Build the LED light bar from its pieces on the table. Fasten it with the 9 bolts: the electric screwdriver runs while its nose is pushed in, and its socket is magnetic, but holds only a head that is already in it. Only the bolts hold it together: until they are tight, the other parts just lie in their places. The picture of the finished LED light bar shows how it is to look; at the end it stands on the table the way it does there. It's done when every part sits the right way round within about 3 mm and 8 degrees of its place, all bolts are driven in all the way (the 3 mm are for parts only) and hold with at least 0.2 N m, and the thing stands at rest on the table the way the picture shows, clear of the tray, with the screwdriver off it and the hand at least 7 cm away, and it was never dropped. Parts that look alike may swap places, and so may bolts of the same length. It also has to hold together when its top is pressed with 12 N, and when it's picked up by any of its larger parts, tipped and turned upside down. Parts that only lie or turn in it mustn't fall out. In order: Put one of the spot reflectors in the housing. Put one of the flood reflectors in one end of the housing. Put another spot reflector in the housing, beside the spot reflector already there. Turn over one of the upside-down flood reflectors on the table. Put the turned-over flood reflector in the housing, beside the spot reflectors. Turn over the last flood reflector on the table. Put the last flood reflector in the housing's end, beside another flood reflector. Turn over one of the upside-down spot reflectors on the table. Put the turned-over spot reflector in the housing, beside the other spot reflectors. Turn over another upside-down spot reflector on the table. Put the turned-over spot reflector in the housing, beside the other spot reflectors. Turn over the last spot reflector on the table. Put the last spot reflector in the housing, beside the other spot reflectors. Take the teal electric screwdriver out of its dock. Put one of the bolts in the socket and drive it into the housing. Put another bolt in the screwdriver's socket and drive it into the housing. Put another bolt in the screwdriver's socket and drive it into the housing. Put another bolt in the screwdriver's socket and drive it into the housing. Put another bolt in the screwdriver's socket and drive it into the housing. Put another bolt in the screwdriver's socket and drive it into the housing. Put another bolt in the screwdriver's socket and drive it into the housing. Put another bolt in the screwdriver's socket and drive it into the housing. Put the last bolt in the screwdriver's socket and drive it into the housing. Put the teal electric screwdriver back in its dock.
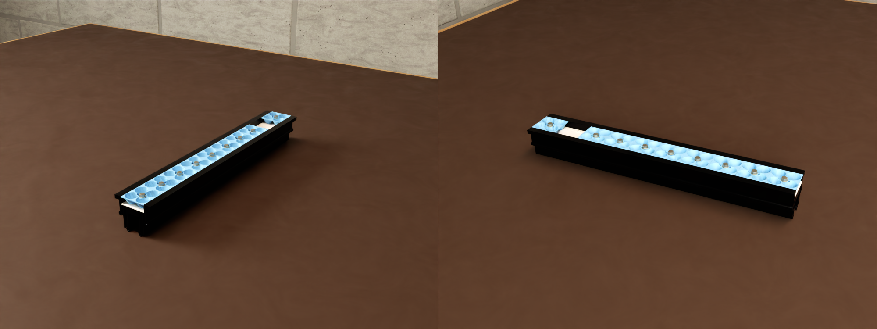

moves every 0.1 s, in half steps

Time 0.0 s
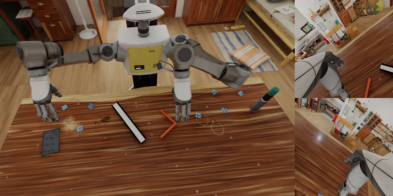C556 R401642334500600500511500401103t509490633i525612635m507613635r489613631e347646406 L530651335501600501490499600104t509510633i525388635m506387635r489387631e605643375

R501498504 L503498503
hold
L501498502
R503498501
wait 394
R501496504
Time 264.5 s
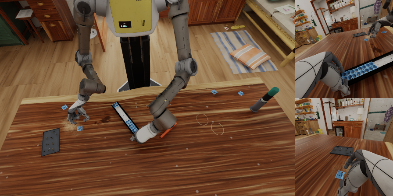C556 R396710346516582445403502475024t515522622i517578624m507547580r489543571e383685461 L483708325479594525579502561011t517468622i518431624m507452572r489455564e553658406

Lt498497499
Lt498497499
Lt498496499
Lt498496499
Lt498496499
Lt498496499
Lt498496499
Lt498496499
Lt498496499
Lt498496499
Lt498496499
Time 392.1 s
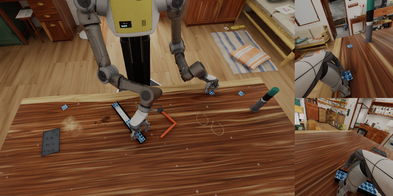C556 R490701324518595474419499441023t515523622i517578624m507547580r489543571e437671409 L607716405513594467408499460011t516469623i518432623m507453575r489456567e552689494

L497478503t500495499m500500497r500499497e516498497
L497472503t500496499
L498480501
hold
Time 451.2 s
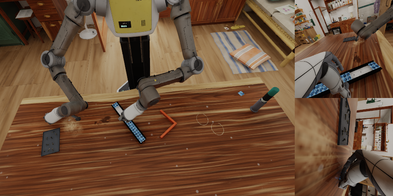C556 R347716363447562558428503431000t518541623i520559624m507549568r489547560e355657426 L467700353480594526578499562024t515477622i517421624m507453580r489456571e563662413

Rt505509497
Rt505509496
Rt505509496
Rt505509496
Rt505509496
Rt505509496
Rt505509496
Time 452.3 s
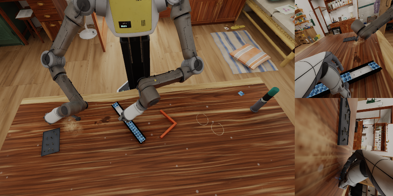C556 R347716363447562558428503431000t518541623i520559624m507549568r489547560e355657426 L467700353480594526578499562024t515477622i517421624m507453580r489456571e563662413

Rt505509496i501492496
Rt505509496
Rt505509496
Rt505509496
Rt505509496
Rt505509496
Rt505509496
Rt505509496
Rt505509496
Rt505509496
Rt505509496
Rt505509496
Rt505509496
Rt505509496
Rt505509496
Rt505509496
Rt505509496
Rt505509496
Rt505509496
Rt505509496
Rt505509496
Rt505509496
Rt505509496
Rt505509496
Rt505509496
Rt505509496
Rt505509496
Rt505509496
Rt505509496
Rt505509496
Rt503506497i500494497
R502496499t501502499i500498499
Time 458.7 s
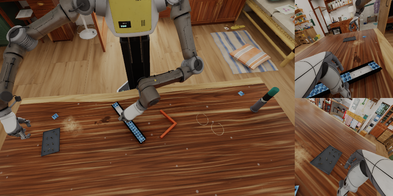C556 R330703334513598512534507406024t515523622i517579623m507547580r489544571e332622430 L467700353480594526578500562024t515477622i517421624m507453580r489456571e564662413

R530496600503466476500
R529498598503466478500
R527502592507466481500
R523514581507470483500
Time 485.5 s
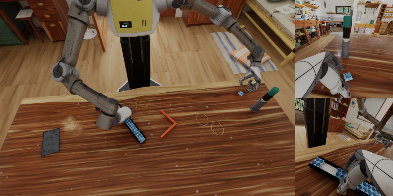C556 R460708355485597521577498564011t516531622i519569624m507547572r489546564e390646387 L659710407449582474451497587024t515477622i517421624m507453580r489456571e619637504

Rt498504499
Rt498504499
Rt498504499
Rt498504499
Rt498504499
Rt498504499
Rt498504499
Rt498504499
Rt498504499
Rt498504499
Rt498504499
Rt498504499
Rt498504499
Rt498504499
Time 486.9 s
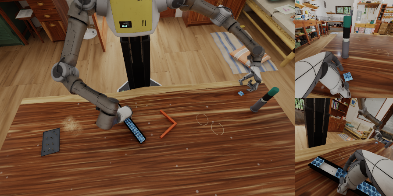C556 R460708355485597521577499564011t516531623i519569624m507547572r489546564e390646387 L659710407449582474451497587024t515477622i517421624m507453580r489456571e619637504

Rt498504499
Rt498504499
Rt498504499
Rt498504499
Rt499504499
Rt499504498
Rt499504498
Rt499504499
Rt498504499
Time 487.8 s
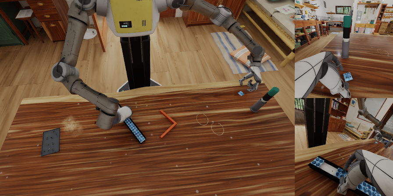C556 R460708355485597521577499564011t516531622i519569624m507547572r489546564e390646387 L659710407449582474451497587024t515477622i517421624m507453580r489456571e619637504

Rt498504499
Rt498504499
Rt498504499
Rt498504499
Rt498504499
Rt498504499
Rt498504499
Rt498504499
Rt499504499
Rt499504499
Rt499504499
Rt499504499
Rt499504499
Rt499504499
Rt499504499
Rt499504499
Rt499504499
Rt499504499
Rt499504499
Rt499504499
Rt499504499
Rt499504499
Rt499504499
Rt499504499i500497499
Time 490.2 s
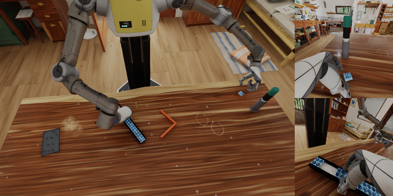C556 R460708355485597521577499564011t516531622i519569624m507547572r489546564e390646387 L659710407449582474451497587024t515477622i517421624m507453580r489456571e619637504

Rt499504499
Rt499504499
Rt499504499
Rt499504499
Rt499504499
Rt499504499
Rt499504499
Rt499504499
Rt499504499
Rt499504498
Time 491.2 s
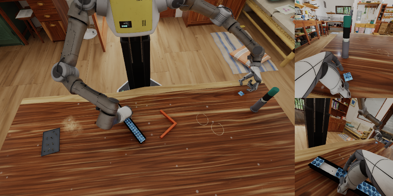C556 R460708355485597521577499564010t516531622i518569624m507547572r489546564e390646387 L659710407449582474451497587024t515477622i517421624m507453580r489456571e619637504

Rt498503498
Rt498503499
Rt498503499
Rt498503499
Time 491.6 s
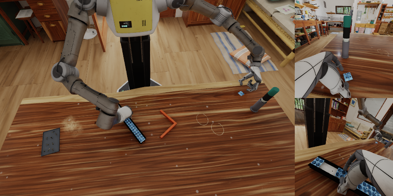C556 R460708355485597521577499564011t517531622i518569624m507547572r489546564e390646387 L659710407449582474451497587024t515477622i517421624m507453580r489456571e619637504

Rt498504499
Rt498504499
Rt498504499
Rt499502499i500498499
Rt500501500i500499500
Rt500499500i500501500
hold
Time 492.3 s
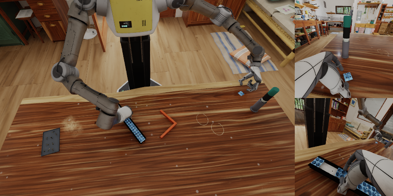C556 R460708355485597521577499564011t516531622i518569624m507547572r489546564e390646387 L659710407449582474451497587024t515477622i517421624m507453580r489456571e619637504

Rt500498500i500502500
Rt500497500i500503500m500500501r500500501
Rt499496500i499505500m500500503r500499503
Rm500500506r500498505
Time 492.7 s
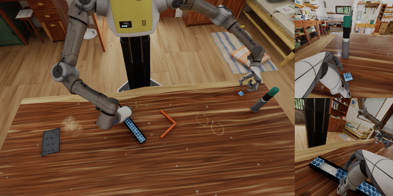C556 R460708355485597521577499564014t516529622i518572624m507547572r489545564e390646387 L659710407449582474451497587024t515477622i517421624m507453580r489456571e619637504

Rm500500506r500499505
Rr500499504
Rt500499500m500500503
R496492501
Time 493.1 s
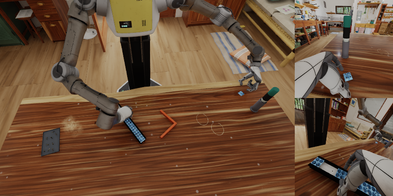C556 R460708355485597521577499564018t516526622i517575624m507547579r489544570e390646387 L659710407449582474451497587024t515477622i517421624m507453580r489456571e619637504

R493482498t500498500i500502499r500500501
R489470493t500498500i500503499
R486466490i500502500
R487470492t500498500i500502500e494478489
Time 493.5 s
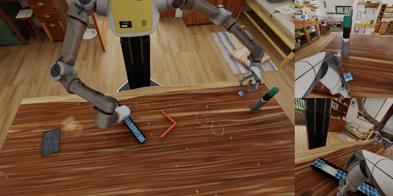C556 R459703354485597520577499564022t515524622i517578623m507547580r489544571e389644386 L659710407449582474451497587024t515477622i517421624m507453580r489456571e619637504

R490480495
R495490497
hold
hold
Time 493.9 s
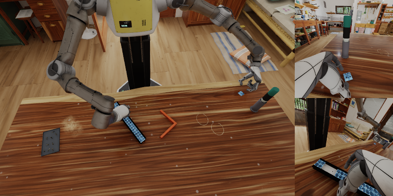C556 R458701353485597521577499564023t515523622i517579623m507547580r489544571e388642385 L659710407449582474451497587024t515477622i517421624m507453580r489456571e619637504

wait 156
L498498501t500499500i500501500
L497500497t501495499i501504499m500500499
L493504490t501490498i502510497m500500497r500500497
L490508482t502483495i503516494m500500496
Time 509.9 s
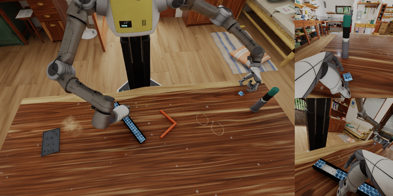C556 R458701353485597521577499564023t515523622i517579623m507547580r489544571e388642385 L659710406449582474451497587020t516475622i517424623m507453580r489456571e619638503

L489510478t501484496i502515495r500500497
L489512478501498497500t501482495i502516494m500500497r500500497
L491514484t500489498i501509498m500500497r500500497
L493514492t500488498i502510498m500500497r500500497
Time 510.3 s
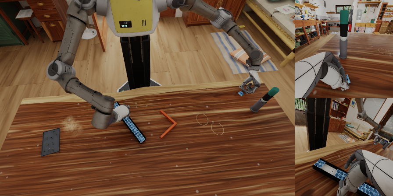C556 R458701353485597521577499564023t515523622i517579623m507547580r489544571e388642385 L657713401449582474450497587000t519455617i520443617m507453575r489456566e618640500

L495512497t500491499i501508499m500500497r500499497
L497508499t500493499i501507499m500500497r500499497
L498502501t498509503i498493505m499500507r500501506
Lr500501506
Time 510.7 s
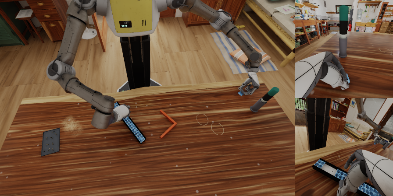C556 R458701353485597521577499564023t515523622i517579623m507547580r489544571e388642385 L657716401449582474450497587000t519455620i520443621m507453573r489456564e618641499

Lr500501506
Lr500500503
Lm500500501r500500502
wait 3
L498498501
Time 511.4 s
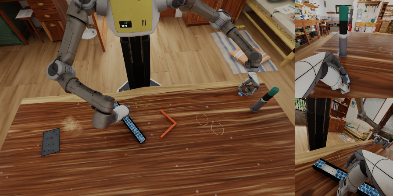C556 R458701353485597521577499564023t515523622i517579623m507547580r489544571e388642385 L657716401449582474450497587002t517463622i519436624m506453580r489457571e618641499

L498502501
L497504503
L497504503
L499504503t501498501i500501500
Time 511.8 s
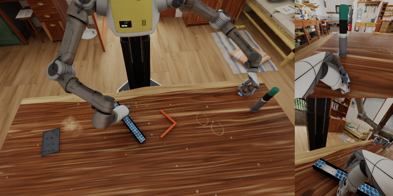C556 R457701353485597521577499564023t515523622i517579623m507547580r489544571e388642385 L657716401450582474450497587002t517463622i519436624m506453580r489457571e617642499

Lt501496501
hold
Lt501495500
Lt501494500
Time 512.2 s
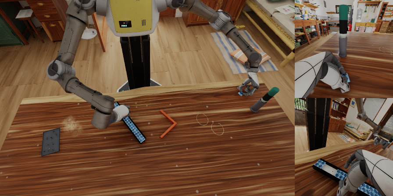C556 R457701353485597521577498564023t515523622i517579623m507547580r489544571e388642385 L657716401450582474450497587000t518461623i519435625m506453580r489457571e617642498

hold
Lt501494500
Lt500497499i500503499
Lt501494498i501507497m500500498r500500498
Lt501491496i502510495m500500496r500500497
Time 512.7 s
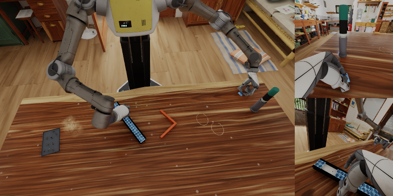C556 R457701353485597521577499564023t515523622i517579623m507547580r489544571e388642385 L657716401450582474450497587000t518460623i519436624m506453579r489457570e617642498

Lt501490496r500500497
Lt501492497m500500497r500500497
Lt501492497i501507497m500500497r500500497
Lt501492497m500500497r500500497e477542495
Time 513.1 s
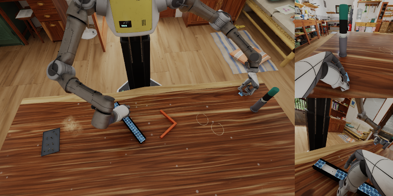C556 R457701353485597521577499564023t515523622i517579623m507547580r489544571e388642385 L657717401450582474450497587000t518458622i520439623m507453574r489457566e617642498

Lt501492497m500500497r500500497
Lt501492497m500500497r500499497
L497498503t501492497m500500497r500499497
L499492503t501492497m500500497
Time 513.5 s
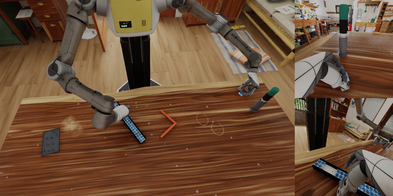C556 R457701353485597521577499564023t515523622i517579623m507547580r489544571e388642385 L657717401449582474450497587000t518457622i520439623m507453571r489456563e615647499

L499486503t501492497m500499497r500499498
L499484503t501492497
L497488503t501492497m500499499r500499499
Lt501492497i501508496m500499499r499498499
